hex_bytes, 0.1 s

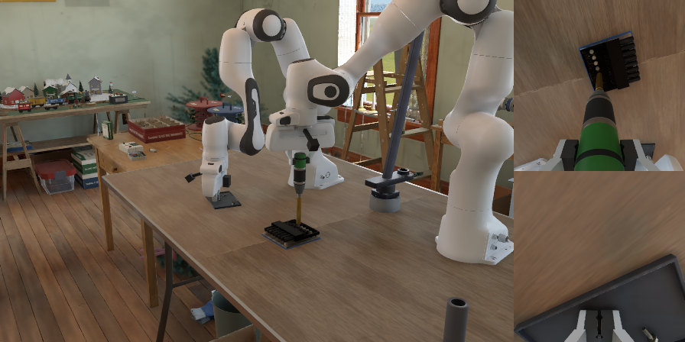R -157 618 1693, -3 100 0, 18 0 98, 3. L 118 405 1412, -2 100 -1, -96 -2 -28, 35. Camera 635, -1 30 96, 100 2 0

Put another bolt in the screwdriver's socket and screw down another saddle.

800800800800800800FFF7FF801811800800800FFF
